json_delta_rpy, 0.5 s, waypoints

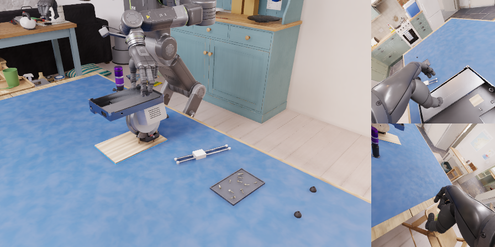R 400 -303 325, 0 0 -100, 82 57 0, 19, tips 17 23 106, 17 71 108, 6 44 75, -10 41 66, -22 39 60. L 506 570 236, 15 2 -99, -14 -99 -4, 64, tips 15 -7 124, 24 -86 126, 6 -86 125, -10 -41 65, -22 -39 60. Base. Camera 1047 1339 621, -61 -62 -49, -71 70 0

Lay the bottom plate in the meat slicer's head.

{"right": {"position": {"x": 0.9, "y": -0.7, "z": -0.5}, "thumb": {"thumb_x": -0.3, "thumb_y": 0.4, "thumb_z": 0.5}, "index": {"index_x": 0.0, "index_y": 0.0, "index_z": -0.1}, "middle": {"middle_x": 0.0, "middle_y": 0.1, "middle_z": 0.0}, "little": {"little_x": 0.1, "little_y": 0.0, "little_z": 0.1}}, "left": {"position": {"x": 15.9, "y": -22.5, "z": -17.1}, "rotation": {"roll": 6.0, "pitch": 6.5, "yaw": 6.1}, "thumb": {"thumb_x": 0.1, "thumb_y": 0.5, "thumb_z": 0.0}, "index": {"index_x": 0.0, "index_y": 0.4, "index_z": -0.1}, "middle": {"middle_x": 0.0, "middle_y": 0.5, "middle_z": -0.4}, "ring": {"ring_x": 0.7, "ring_y": -0.5, "ring_z": -0.3}, "little": {"little_x": 0.1, "little_y": 0.0, "little_z": 0.1}}, "base": {"forward": 0.0, "left": 0.2, "turn_left": 0.0}}
